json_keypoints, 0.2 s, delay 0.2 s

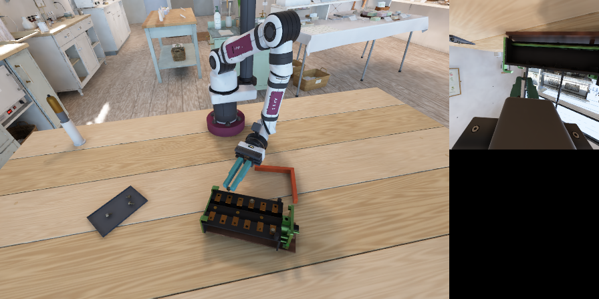R 419 -60 103, 74 -65 -17, 66 75 0, 11. Camera 762 -117 539, -74 10 -66, 17 98 -4
{"arm": {"points": [330.0, 18.2, 123.2, 408.6, -71.5, 102.9, 428.9, -48.4, 102.9]}}

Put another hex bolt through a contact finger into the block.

{"arm": {"points": [340.8, 16.5, 116.2, 423.6, -68.6, 95.8, 436.7, -53.4, 95.9]}}
